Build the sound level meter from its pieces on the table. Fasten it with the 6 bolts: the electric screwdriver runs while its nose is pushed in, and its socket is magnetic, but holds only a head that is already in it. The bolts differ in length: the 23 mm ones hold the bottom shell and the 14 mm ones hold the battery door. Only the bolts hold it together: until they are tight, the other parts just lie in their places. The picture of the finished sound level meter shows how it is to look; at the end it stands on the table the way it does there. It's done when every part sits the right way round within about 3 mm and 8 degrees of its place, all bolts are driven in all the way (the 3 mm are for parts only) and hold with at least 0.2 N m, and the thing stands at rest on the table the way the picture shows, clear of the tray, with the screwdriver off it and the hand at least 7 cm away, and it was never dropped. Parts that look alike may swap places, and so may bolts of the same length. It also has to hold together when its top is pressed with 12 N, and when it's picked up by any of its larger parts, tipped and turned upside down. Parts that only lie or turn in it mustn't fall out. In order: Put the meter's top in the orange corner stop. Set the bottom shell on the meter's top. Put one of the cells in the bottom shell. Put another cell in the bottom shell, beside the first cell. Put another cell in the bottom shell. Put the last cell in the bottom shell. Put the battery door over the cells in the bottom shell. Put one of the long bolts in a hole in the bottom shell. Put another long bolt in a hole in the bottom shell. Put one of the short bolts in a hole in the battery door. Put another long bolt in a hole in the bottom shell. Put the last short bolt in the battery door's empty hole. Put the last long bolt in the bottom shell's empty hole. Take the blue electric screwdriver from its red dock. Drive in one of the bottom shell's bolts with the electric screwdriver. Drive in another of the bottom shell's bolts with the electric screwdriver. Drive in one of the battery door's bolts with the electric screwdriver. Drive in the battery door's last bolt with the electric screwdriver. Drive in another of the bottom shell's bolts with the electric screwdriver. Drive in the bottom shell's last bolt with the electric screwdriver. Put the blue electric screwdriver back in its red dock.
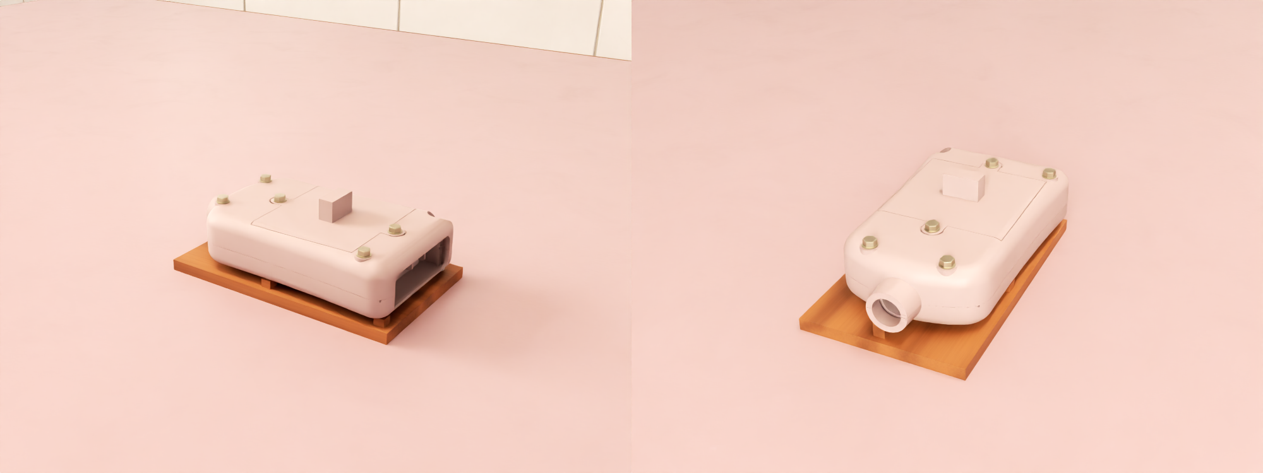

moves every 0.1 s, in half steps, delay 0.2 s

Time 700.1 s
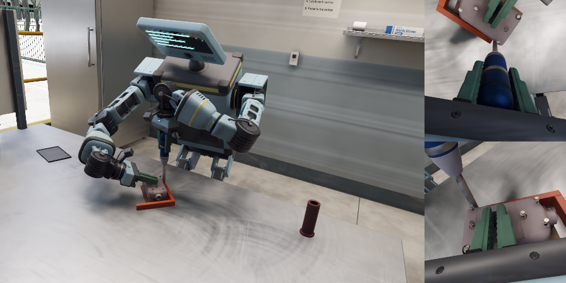C520 R462637506586537534537499407007e394606560 L466611517501600499433502574033e535585506

hold
hold
hold
hold
hold
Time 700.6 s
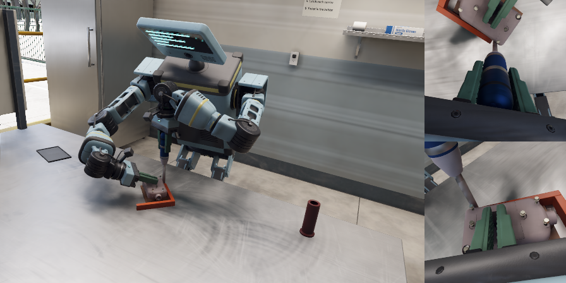C520 R462637506586537534537499407007e394606560 L466611517501600499433502574033e535585506

hold
hold
hold
hold
hold
